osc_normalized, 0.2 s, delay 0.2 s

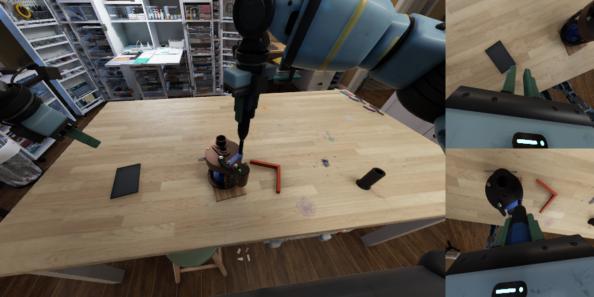R 546 -108 307, 0 0 -100, 40 -92 1, 32. L 521 296 275, 31 -22 -93, -57 -82 0, 17. Base. Head -6 45. Camera 203 -9 529, 70 -8 -71, -11 -99 0

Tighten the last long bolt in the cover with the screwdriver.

[0.003, -0.006, 0.039, 0.000, 0.000, 0.000, 1.00, 0.000, 0.000, 0.000, 0.000, 0.000, 0.000, 0.71, 0.000, 0.000, 0.000, 0.000, 0.000]
